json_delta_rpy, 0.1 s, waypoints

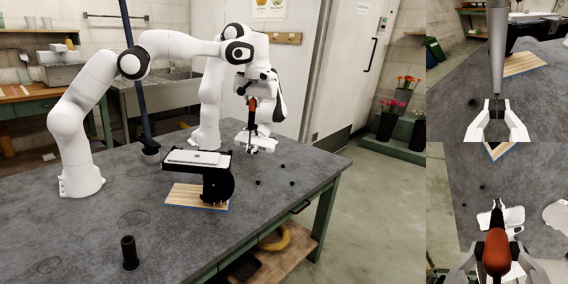R 440 282 361, 1 -1 -100, -99 -13 -1, 34. L 437 292 129, 33 -91 -27, -94 -34 0, 2. Camera 1133 -550 649, -69 60 -41, 65 76 2

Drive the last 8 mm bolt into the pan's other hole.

{"right": {"position": {"x": -0.6, "y": -0.6, "z": -14.0}, "rotation": {"roll": 0.1, "pitch": 0.2, "yaw": -0.2}, "grip": 0.30}, "left": {"position": {"x": 0.0, "y": 0.6, "z": 0.3}, "grip": 0.00}}
